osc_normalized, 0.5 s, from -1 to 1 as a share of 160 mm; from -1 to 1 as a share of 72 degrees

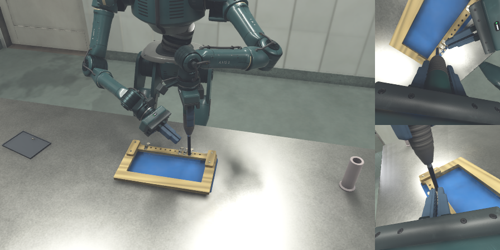R 475 145 74, 32 85 -43, 94 -35 1, 4. L 489 192 176, -1 1 -100, -91 -41 0, 35. Base. Camera 1361 393 832, -77 -18 -61, -23 97 0

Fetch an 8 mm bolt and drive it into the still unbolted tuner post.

[0.038, -0.081, -0.116, -0.222, 0.081, 0.000, 0.88, 0.000, 0.000, -0.007, 0.000, 0.000, 0.000, 0.99, 0.000, 0.000, 0.000]
